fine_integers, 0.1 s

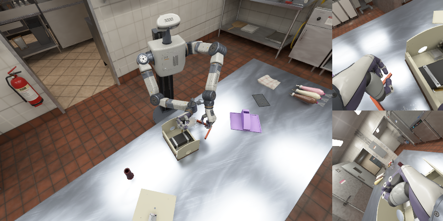R 703 -142 196, 97 -23 3, -23 -97 7, 0, tips 17 32 122, 22 44 123, 5 41 122, -10 39 74, -22 38 72. L 692 21 119, -6 -37 -93, -97 -18 14, 4, tips 18 -33 107, 18 -61 108, 7 -44 74, -10 -40 66, -22 -39 59. Base. Camera 1259 -408 1075, -64 18 -75, 34 94 -7
70269,-14154,19642,20382,-1695,20909,0,1695,3168,12244,2177,4357,12330,542,4141,12218,-973,3881,7389,-2159,3751,7217,69242,2087,11938,21716,-17585,2664,402,1779,-3326,10665,1807,-6095,10785,664,-4360,7425,-1010,-3976,6598,-2164,-3877,5945,0,0,0

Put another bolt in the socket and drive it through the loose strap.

70364,-14251,19732,20457,-1721,20859,0,1740,3477,12188,2084,4028,12203,542,4146,12217,-985,4071,6584,-2028,3938,5951,69220,2094,11950,21715,-17585,2668,375,1783,-3331,10665,1883,-6078,10768,581,-4337,7467,-1014,-3985,6603,-2141,-3872,5951,0,1,1
